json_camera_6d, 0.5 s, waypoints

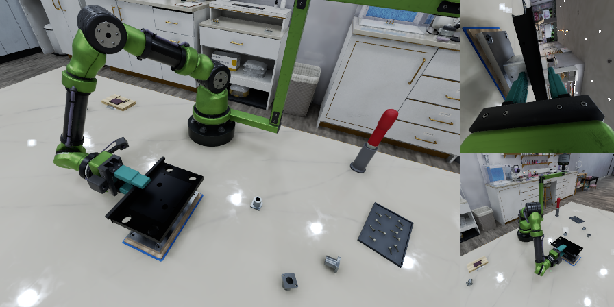R -198 81 516, 92 34 -20, 12 -72 -68, 42. Camera 500, 6 -74 -67
{"arm": {"position": [-0.198, 0.081, 0.516], "rotation": [0.381, -0.602, 0.702, 0.119, -0.721, -0.682], "gripper": 0.042}}

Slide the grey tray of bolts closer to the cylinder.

{"arm": {"position": [-0.235, 0.039, 0.499], "rotation": [0.381, -0.601, 0.702, 0.119, -0.722, -0.682], "gripper": 0.042}}
